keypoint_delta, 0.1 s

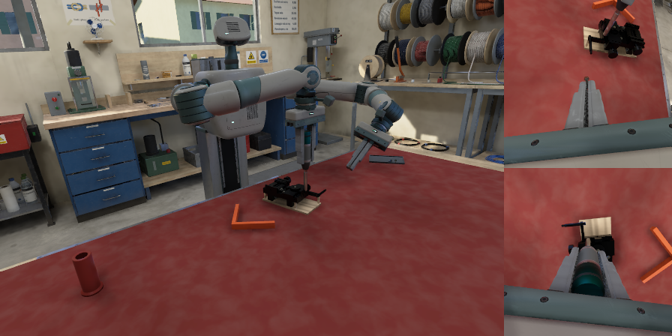R 156 316 910, -1 100 1, -82 0 -57, 34. L 339 389 1004, -65 67 -35, -72 -40 57, 3. Base. Camera 481, -2 35 94, 100 7 0

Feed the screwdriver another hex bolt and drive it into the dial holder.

R500504500472501480527501518 L479502469490489501477476497
